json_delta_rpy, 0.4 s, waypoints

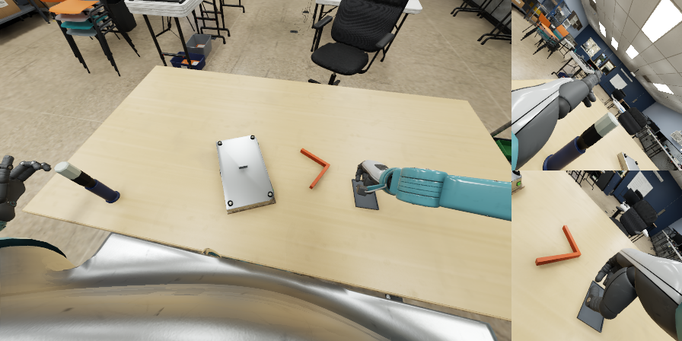R 453 -248 863, 0 1 -100, 100 1 0, 3, tips 18 34 106, 18 60 108, 7 44 74. L 247 616 955, 65 -76 5, -76 -65 1, 0, tips 65 -95 80, 23 -81 105, 5 -84 111. Base. Head 12 58. Camera 129 14 1368, 52 11 -85, 21 -98 0

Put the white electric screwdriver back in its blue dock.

{"done": true}
